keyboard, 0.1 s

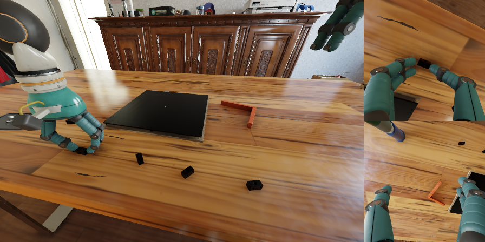R 305 4 248, 0 100 0, -100 0 -7, 126, tips 0 -75 146, 12 74 147, -12 74 147. L -246 225 233, 0 100 0, -99 0 -13, 25, tips 0 19 141, 12 -24 144, -12 -24 144. Base. Camera 1001, 0 54 84, 100 0 0

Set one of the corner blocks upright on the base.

L> a1 f5 x1
